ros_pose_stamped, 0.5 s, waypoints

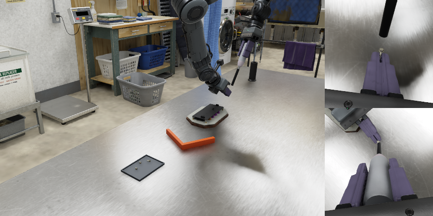R 330 22 226, 0 44 -90, 91 -37 -18, 32. L 326 115 58, 0 -78 -63, -100 0 1, 2. Base. Camera -501 1130 513, 73 -56 -39, -61 -80 0
right_pose: {position: {x: 0.3301, y: 0.0218, z: 0.2263}, orientation: {x: -0.820, y: -0.528, z: -0.121, w: 0.187}}
right_gripper: {position: 0.0323}
left_pose: {position: {x: 0.3261, y: 0.1145, z: 0.0584}, orientation: {x: 0.640, y: -0.636, z: 0.303, w: 0.306}}
left_gripper: {position: 0.0018}
base: {forward: 0.0000, left: 0.0000, turn_left: 0.000}

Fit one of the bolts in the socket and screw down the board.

right_pose: {position: {x: 0.3296, y: 0.0222, z: 0.2269}, orientation: {x: -0.820, y: -0.529, z: -0.119, w: 0.183}}
right_gripper: {position: 0.0000}
left_pose: {position: {x: 0.3289, y: 0.1049, z: 0.0724}, orientation: {x: 0.641, y: -0.635, z: 0.303, w: 0.306}}
left_gripper: {position: 0.0000}
base: {forward: 0.0006, left: 0.0003, turn_left: 0.000}
